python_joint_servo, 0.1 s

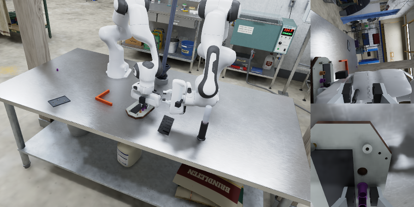R joints 55 30 -6 130 8 21 53, 409 36 31, 1 0 -100, 18 98 1, 22. L joints 19 15 -18 152 111 90 -84, 476 174 179, 34 -94 0, -13 -5 99, 30. Camera 1554 472 842, -80 -26 -54, -36 93 8
right.servo_j([0.968, 0.518, -0.102, 2.265, 0.138, 0.365, 0.930])
right.gripper.move(0.022)
left.servo_j([0.324, 0.261, -0.319, 2.662, 1.945, 1.564, -1.463])
left.gripper.move(0.030)

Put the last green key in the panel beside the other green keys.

right.servo_j([0.972, 0.494, -0.107, 2.272, 0.133, 0.381, 0.933])
